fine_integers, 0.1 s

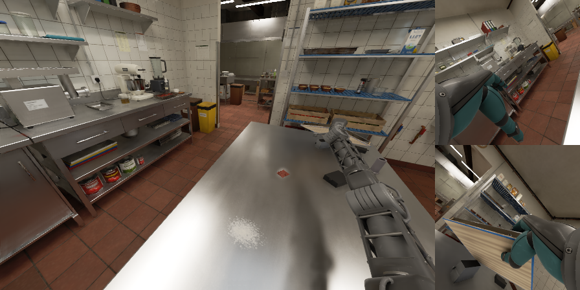R 279 -1097 973, 1 -78 -63, 10 -63 77, 20, tips 14 32 122, 21 67 127, 3 65 127, -13 62 122. L 569 238 865, 47 -17 -86, -80 32 -50, 96, tips 15 12 123, 22 -106 124, 4 -106 125, -12 -107 122. Base. Head -46 30. Camera 223 -66 1321, 60 -62 -50, -71 -70 0
27929,-109685,97321,22518,1143,-429,1950,1427,3155,12225,2123,6710,12684,280,6501,12695,-1344,6225,12246,56877,23778,86462,-15628,22915,-6088,9600,1505,1221,12297,2159,-10560,12411,411,-10590,12529,-1230,-10667,12203,0,0,0,-7951,5287

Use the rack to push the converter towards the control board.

28953,-108313,97901,23485,1171,-196,394,1227,6655,10525,1929,3148,11090,463,4575,11896,-1169,5310,11951,56919,23994,86535,-15613,22917,-6073,9561,1506,1229,12328,2150,-10512,12447,414,-10559,12527,-1226,-10667,12204,3,3,1,-7949,5288
